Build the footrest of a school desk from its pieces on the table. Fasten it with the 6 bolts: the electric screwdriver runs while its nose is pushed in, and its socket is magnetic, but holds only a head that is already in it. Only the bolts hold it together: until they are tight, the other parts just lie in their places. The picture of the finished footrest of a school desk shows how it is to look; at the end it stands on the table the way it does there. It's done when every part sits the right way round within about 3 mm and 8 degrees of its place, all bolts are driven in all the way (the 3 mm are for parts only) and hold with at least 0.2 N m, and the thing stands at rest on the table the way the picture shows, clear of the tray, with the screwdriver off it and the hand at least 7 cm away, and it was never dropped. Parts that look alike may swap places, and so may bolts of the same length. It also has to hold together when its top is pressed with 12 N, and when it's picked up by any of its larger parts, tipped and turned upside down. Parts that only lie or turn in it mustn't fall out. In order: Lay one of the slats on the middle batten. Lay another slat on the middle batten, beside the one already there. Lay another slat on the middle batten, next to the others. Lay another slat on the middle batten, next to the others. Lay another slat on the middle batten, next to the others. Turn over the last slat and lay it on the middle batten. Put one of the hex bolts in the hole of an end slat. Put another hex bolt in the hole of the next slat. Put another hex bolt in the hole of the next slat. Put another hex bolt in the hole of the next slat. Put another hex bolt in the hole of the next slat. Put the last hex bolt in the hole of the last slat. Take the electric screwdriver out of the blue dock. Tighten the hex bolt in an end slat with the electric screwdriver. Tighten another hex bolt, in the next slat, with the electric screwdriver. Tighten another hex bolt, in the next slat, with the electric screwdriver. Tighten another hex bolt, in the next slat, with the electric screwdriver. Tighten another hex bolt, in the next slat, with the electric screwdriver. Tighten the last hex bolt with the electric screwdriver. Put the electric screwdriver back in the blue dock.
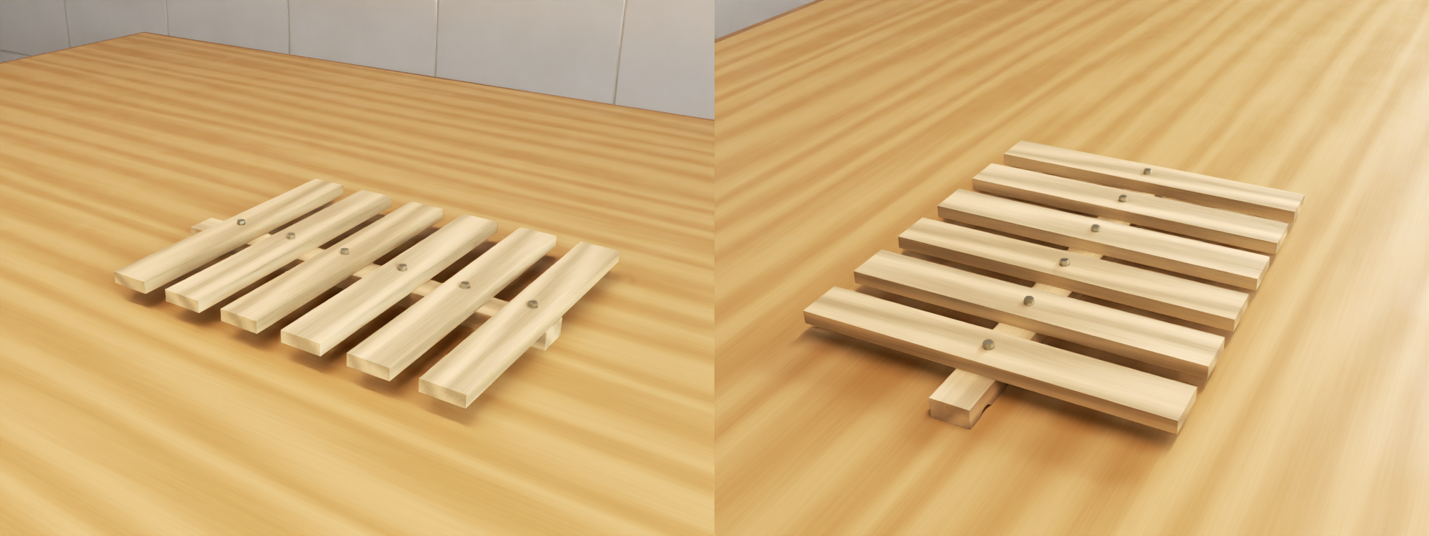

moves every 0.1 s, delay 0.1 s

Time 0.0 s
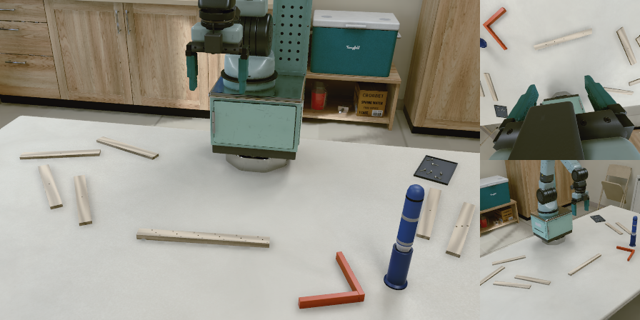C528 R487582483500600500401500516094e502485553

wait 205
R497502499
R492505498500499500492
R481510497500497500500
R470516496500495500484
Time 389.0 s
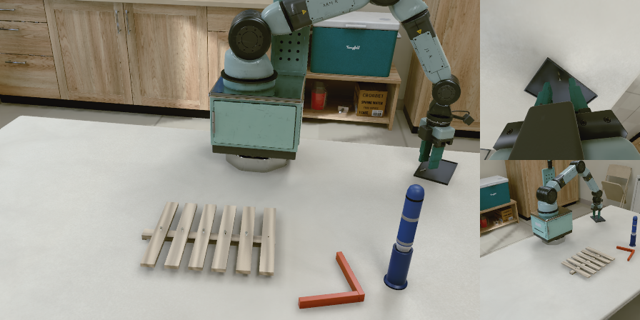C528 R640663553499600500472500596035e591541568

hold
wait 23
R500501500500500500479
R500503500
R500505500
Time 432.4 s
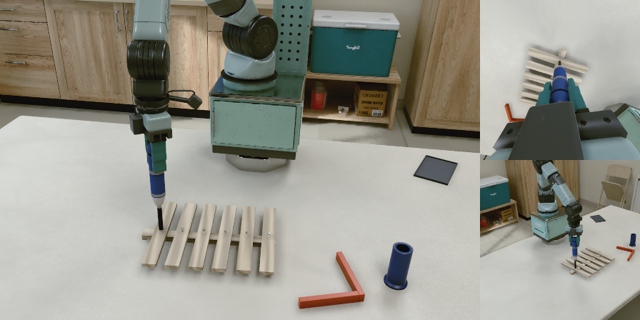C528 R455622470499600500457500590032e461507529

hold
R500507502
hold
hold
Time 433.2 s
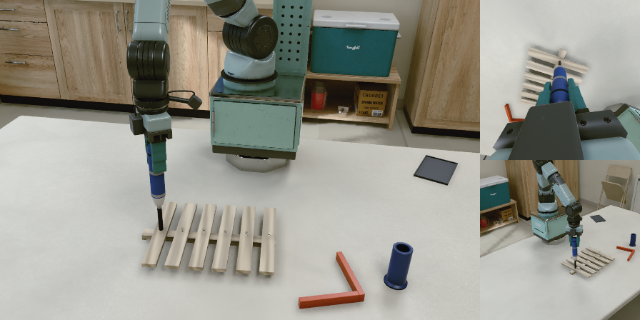C528 R455622470499600500457500590032e461507529

hold
hold
hold
hold
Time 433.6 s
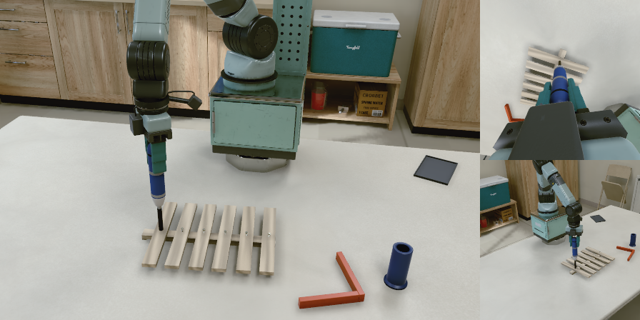C528 R455622470499600500457500590032e461507529

hold
hold
hold
hold
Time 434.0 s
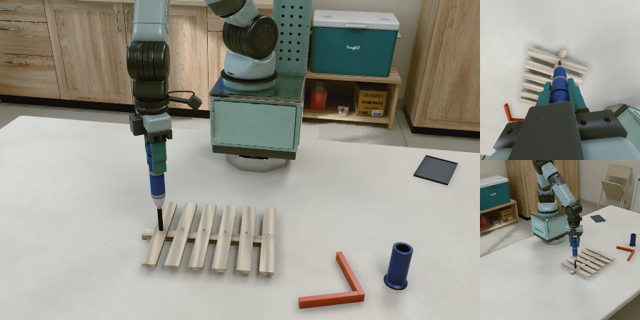C528 R455622470499600500456500590032e461507529

hold
hold
hold
Re572489462
hold
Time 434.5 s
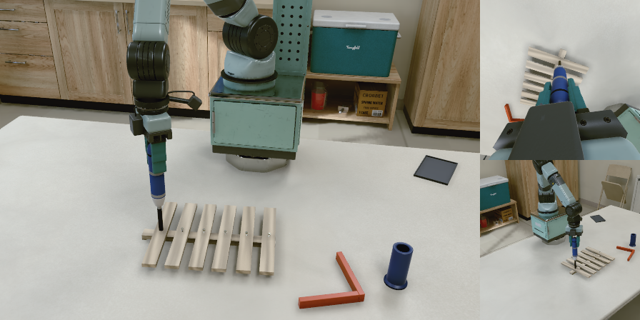C528 R455622470499600500457500590032e463506528

R500499500500500500500
R499499500
hold
hold
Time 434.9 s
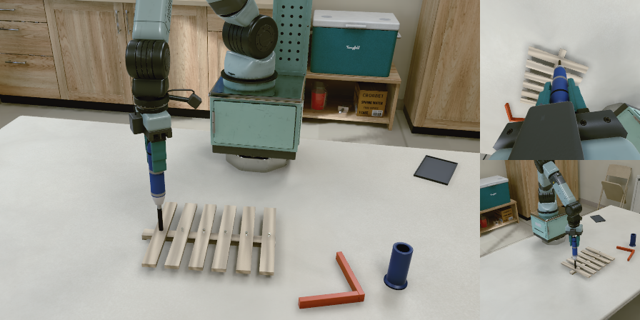C528 R455622470500600500457500590032e463506528

hold
hold
hold
hold
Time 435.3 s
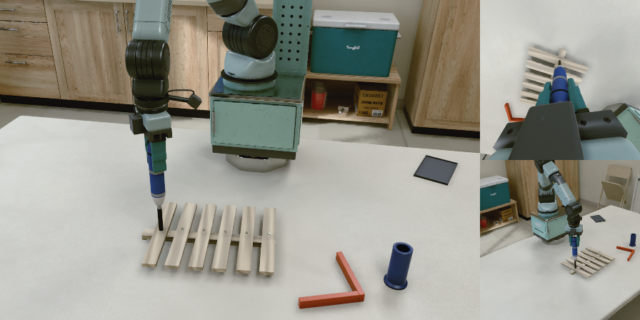C528 R455622470500600500457500590032e463506528

R499499500
R500496499
R505495499500500503500
R512494498500500508500
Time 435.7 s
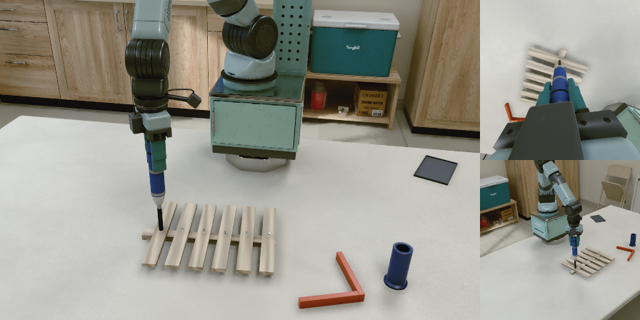C528 R455621470498600500457499590032e465506528

R520496497501500513500
R526499498501500517500
R530503498501500518500
R531505498502500517500
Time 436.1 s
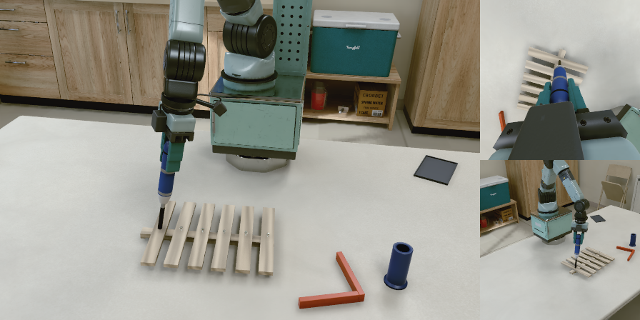C528 R463621469478598501458490590032e477503523

R528507498502500515500
R523506499502500513500
R514500500501500508500
R504492500
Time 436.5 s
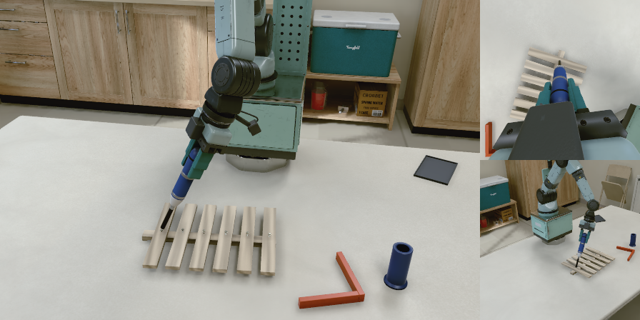C528 R474624468458590503461478590032e495504515

R496485500500500495500
R493482500500500488500
R490484501499500483500
R490487501499499482500
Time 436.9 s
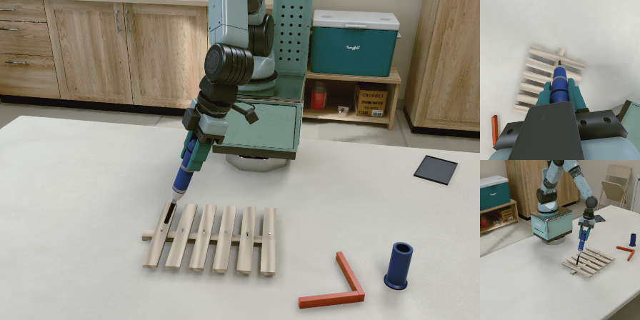C528 R472618468467594503459483590032e492501519

R489492502498500481500
R490495501498500482500
R491499500498501485500
R493500500499501489500
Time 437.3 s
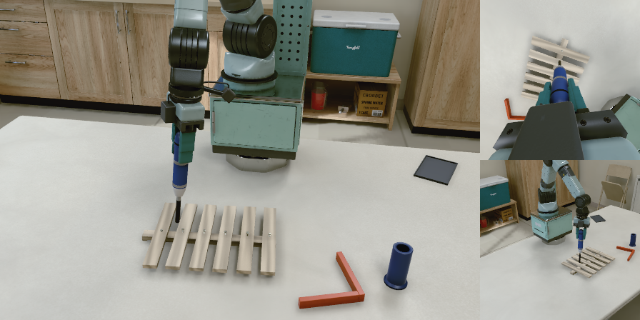C528 R468615469495600500456497590032e476500528

R496500500499501494500
hold
hold
hold
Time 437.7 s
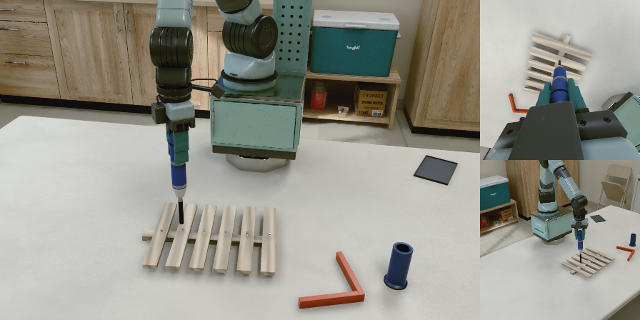C528 R467615469500600499457501590032e473501528

hold
hold
hold
hold
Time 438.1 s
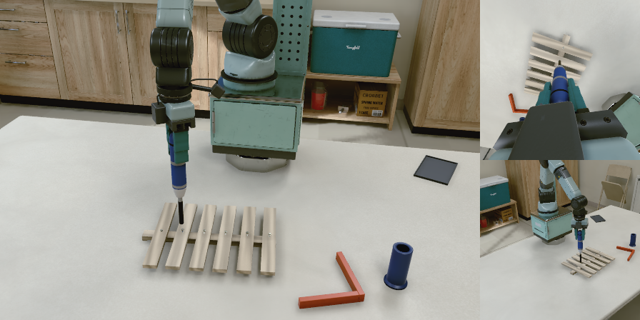C528 R467615469500600499457501590032e473501528

hold
hold
hold
hold
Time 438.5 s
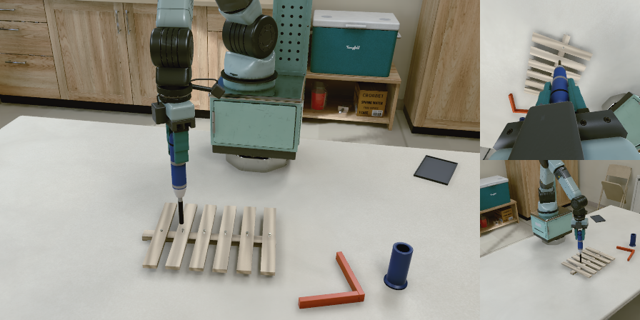C528 R467615469500600499457501590032e473501528

hold
hold
hold
hold
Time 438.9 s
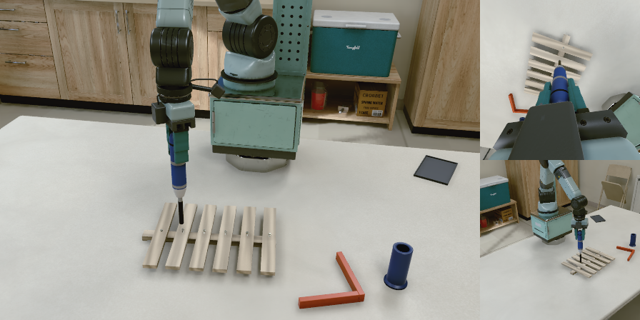C528 R467615469500600499457501590032e473501528

hold
hold
hold
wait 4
R500500500e496502501
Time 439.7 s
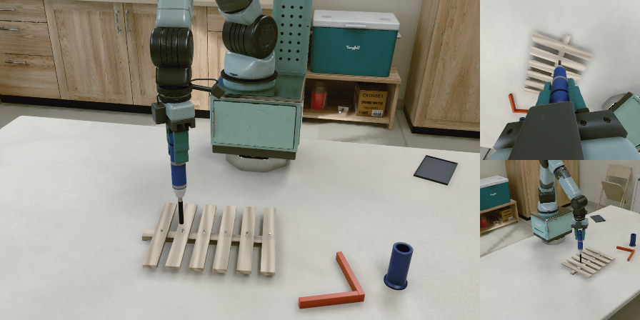C528 R467615469500600499457501590032e473501528

R500504500
R500508499
R501508499
hold
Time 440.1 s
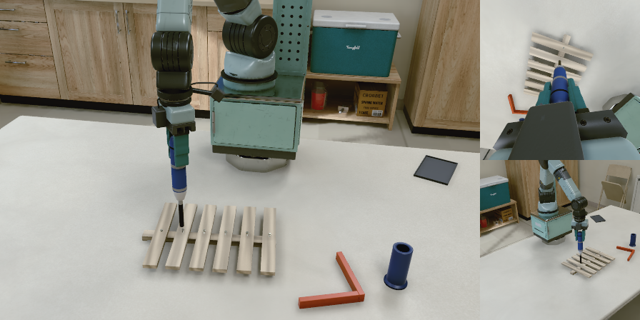C528 R467618469500600499457501590032e472502528

R500501500
R500501500
hold
R500500500
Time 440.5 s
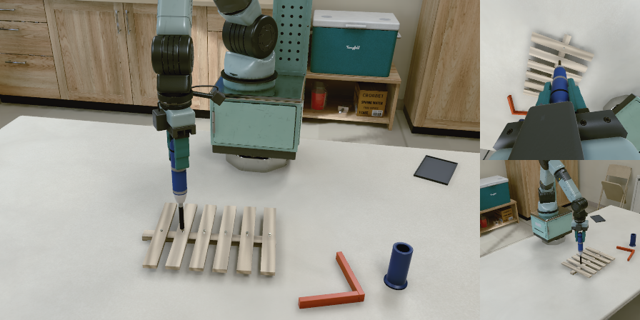C528 R467619469500600499457500590032e471503527

R500500499
hold
hold
hold
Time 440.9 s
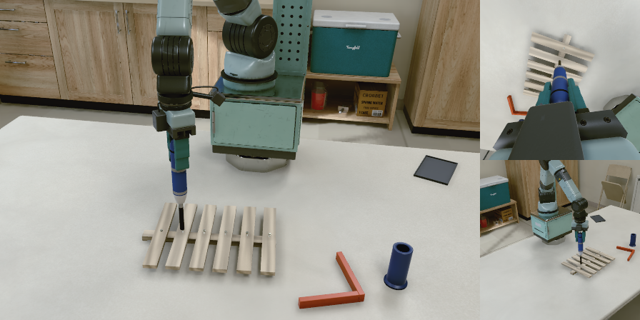C528 R467619468500600500457500590032e471503526

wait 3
R500502500
R500504500
R500506501
hold
R500505501
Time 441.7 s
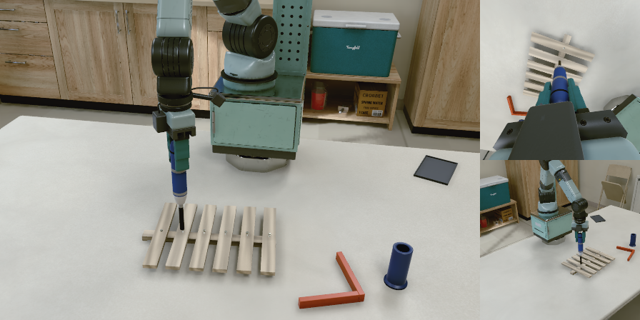C528 R467620468500600499457500590032e471503526

R501505500
R500506500
R500506501
hold
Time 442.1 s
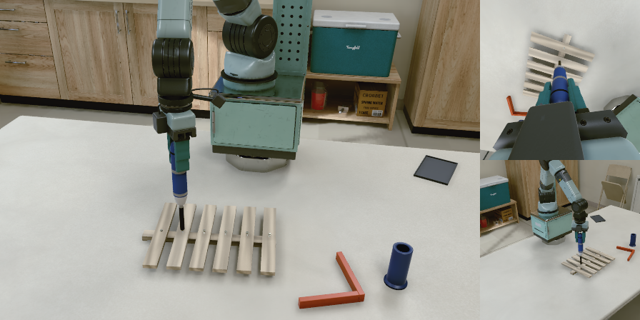C528 R467620468500600499457500590032e471503526

R500505501
R500506501
hold
R500506501
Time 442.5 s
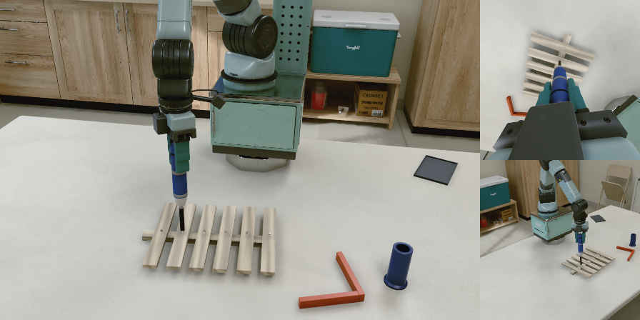C528 R467621469500600499457501590032e471504526

R500507501
hold
hold
hold
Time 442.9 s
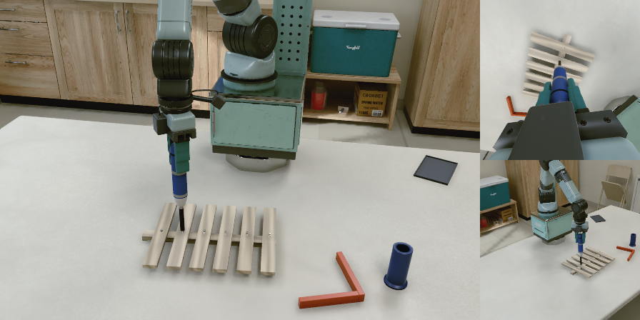C528 R467621469500600499457501590032e471504526

hold
R500507501
hold
hold
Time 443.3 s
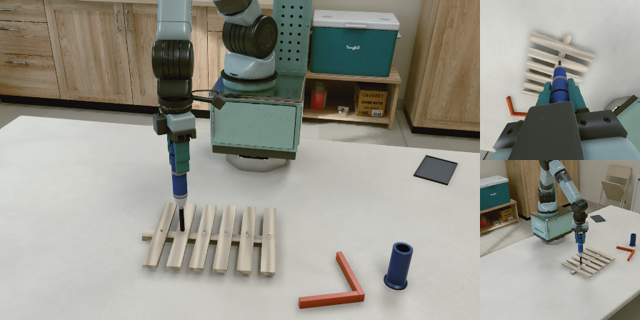C528 R467621469500600499457501590032e471504525

hold
R500507501
hold
hold
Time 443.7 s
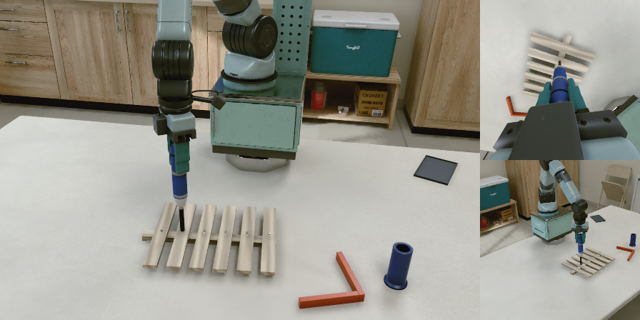C528 R467621468500600499457501590032e471504525

R500507501
hold
hold
R500507501
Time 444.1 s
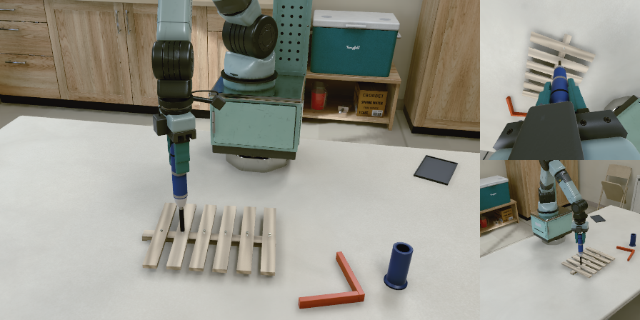C528 R467621468500600499457501590032e471504525

hold
hold
R500507501
hold
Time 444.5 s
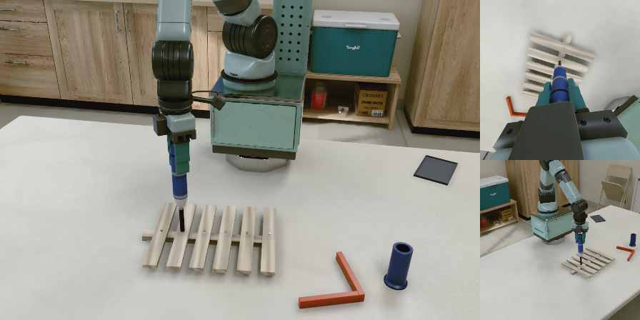C528 R467622468500600499457501590032e471504525

hold
R500507501
hold
hold
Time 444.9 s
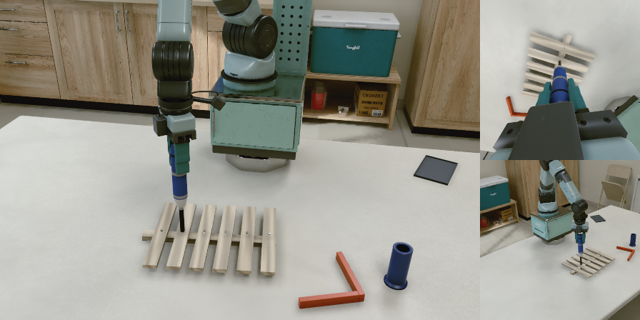C528 R467622468500600499457501590032e471504525

R500507501
hold
hold
R500508501
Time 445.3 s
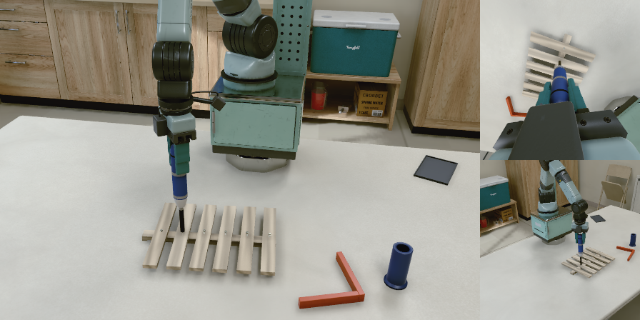C528 R467622468500600499457500590032e471504525

hold
R500507502
hold
hold
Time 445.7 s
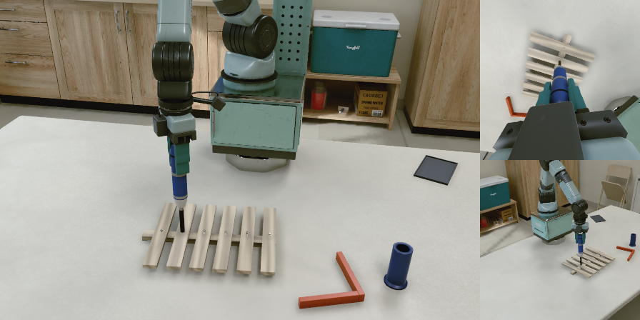C528 R467622468500600499457501590032e471504525

R500507501
hold
hold
R500507501
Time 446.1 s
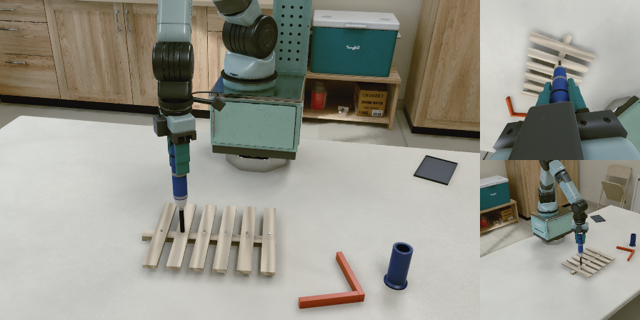C528 R467622469500600499457501590032e471504525

hold
R500507501
hold
R500507501
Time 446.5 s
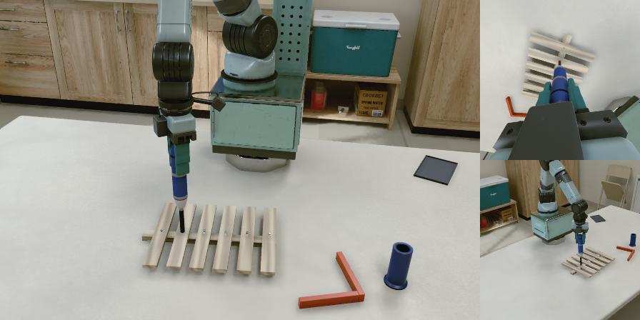C528 R467622468500600499457501590032e471504525

hold
R500508501
hold
hold
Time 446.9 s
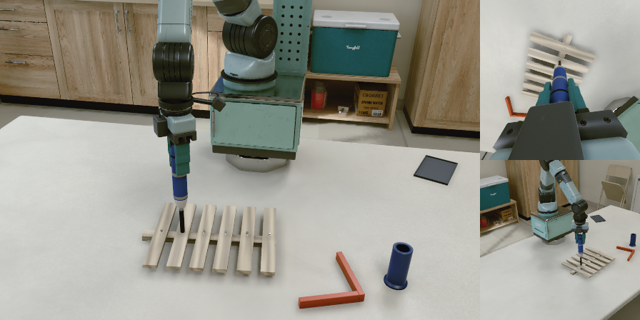C528 R467622468500600499457501590032e471504525

hold
hold
hold
Re562496473
hold
